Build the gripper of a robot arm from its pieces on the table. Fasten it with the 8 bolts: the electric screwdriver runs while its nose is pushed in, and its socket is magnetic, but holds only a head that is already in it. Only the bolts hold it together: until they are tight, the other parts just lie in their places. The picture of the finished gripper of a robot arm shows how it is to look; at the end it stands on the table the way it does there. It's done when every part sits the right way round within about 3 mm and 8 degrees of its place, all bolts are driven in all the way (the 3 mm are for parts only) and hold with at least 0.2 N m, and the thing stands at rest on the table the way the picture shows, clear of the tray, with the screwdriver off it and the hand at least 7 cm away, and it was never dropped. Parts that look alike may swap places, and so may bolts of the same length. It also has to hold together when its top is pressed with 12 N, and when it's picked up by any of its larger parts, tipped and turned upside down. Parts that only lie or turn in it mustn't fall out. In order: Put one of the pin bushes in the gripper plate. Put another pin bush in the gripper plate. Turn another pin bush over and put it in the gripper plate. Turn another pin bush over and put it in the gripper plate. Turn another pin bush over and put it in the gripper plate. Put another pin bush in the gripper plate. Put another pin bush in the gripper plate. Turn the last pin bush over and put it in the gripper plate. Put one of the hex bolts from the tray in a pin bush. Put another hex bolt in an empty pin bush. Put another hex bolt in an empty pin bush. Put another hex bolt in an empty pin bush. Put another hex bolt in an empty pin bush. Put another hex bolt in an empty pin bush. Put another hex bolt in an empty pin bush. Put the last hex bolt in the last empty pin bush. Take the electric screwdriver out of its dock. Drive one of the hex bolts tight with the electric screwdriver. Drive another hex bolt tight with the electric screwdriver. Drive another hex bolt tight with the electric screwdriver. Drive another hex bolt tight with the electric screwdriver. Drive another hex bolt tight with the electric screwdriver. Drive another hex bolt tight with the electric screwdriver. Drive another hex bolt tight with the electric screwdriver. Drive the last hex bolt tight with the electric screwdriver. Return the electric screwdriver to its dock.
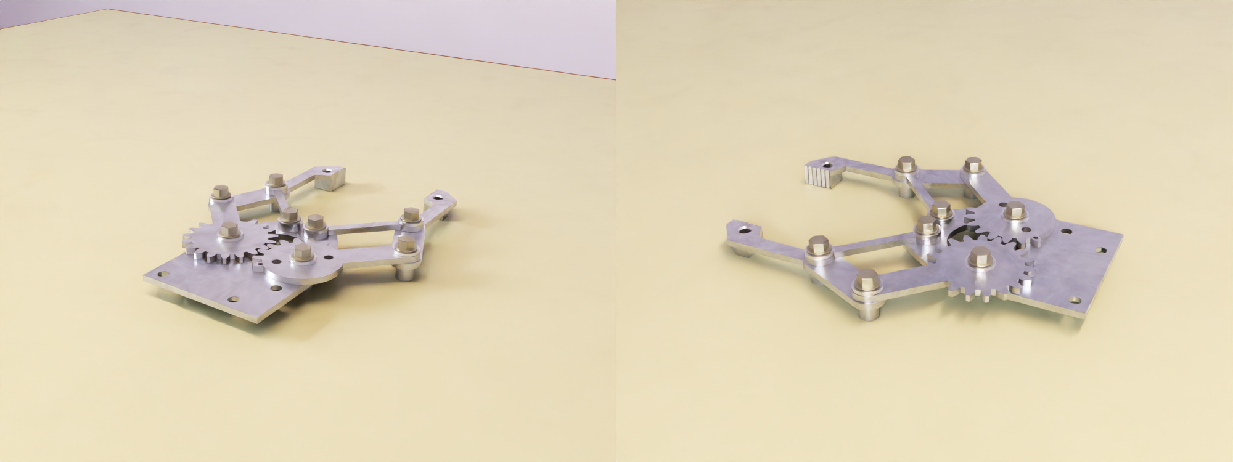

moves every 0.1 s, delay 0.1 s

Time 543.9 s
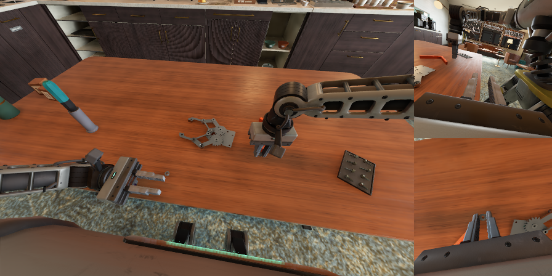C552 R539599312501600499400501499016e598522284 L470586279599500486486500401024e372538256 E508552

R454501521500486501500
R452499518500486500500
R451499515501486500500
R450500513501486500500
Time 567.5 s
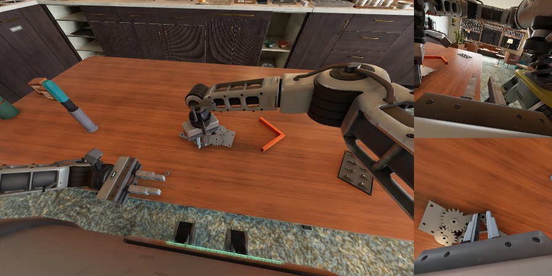C552 R494611327500600500410500456016e556534298 L470586279599500486486500401024e372537256 E508552

hold
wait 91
R500501500 L497502502501501505500
L492504504503503510500
L488506506506504516500
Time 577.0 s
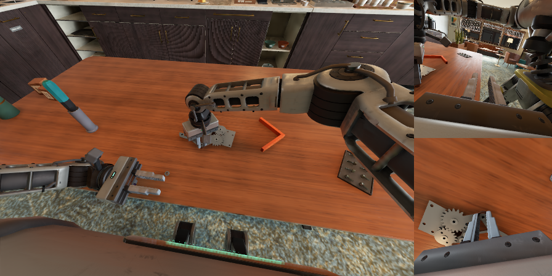C552 R494611327500600500410500456016e556534298 L469587279599505485485501401024e371535256 E508552

R500501500500500500514 L484509509508505522500
R500500499500500500507 L482510511509506525500
R500499500 L481511512510506526500
R500491500 L483511511510506526500
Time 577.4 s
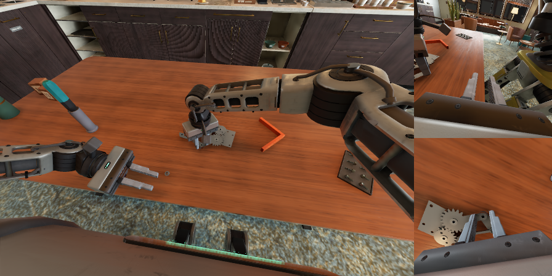C552 R494611327500600500410500456023e556534298 L462590284590539480475507403024e370527253 E508552

R500480499 L486511511510506526500
R503468497 L490511512509506526500
R508460495 L494509513509506526500
R517457491 L499509513510506527500
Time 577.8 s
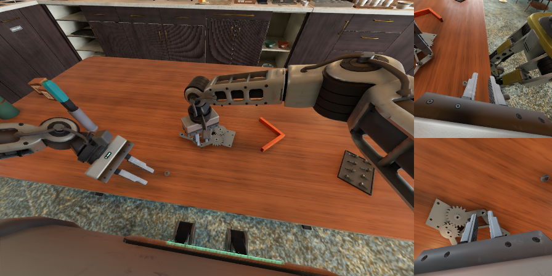C552 R495601326500600500410500456023e560526298 L457595289566572480463509408024e371529256 E508552

R527458486 L504509513510506527500
R531459484e535472491 L508508514510506526500
R531460484 L510507515510505526500
R531460484 L511508514510505526500
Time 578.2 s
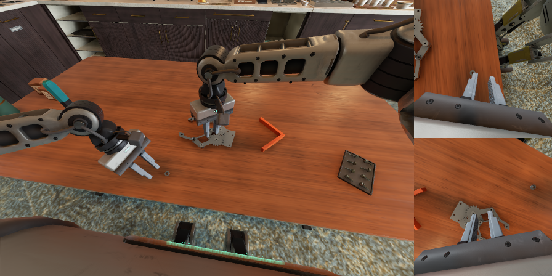C552 R506582320500600500410500456023e575514294 L459598294532594489451506413024e379546271 E508552

R531460484 L510510513509505524500
R531460483 L507515509507504517500
R531460483 L503519504504502509500
R530461483e527481478 L500517501501501504500
